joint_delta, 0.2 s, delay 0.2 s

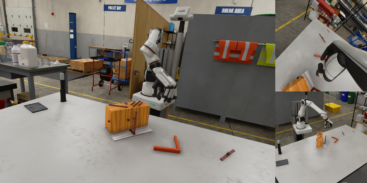R joints -25 15 94 -127 -76 117, 512 321 201, 2 -12 -99, -12 99 -12, 4, tips 24 48 154, 25 86 157, 9 62 105, -14 57 94, -30 55 84. Torso joints 414. Base. Camera 1286 651 503, -80 -52 -30, -56 82 10

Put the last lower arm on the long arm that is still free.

R499500499499500501501t500500500i500500500m500500499r500500500l501500499 B471613501
